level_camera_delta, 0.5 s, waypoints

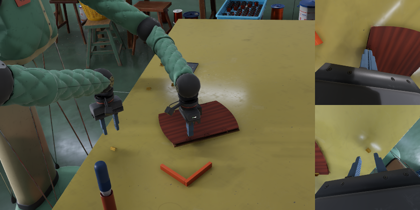R -248 787 1093, 0 100 0, -87 0 -48, 38. L 51 845 1113, 0 100 0, -27 0 96, 0. Camera 1655, -5 54 84, 100 9 0

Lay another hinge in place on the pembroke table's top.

L495510498
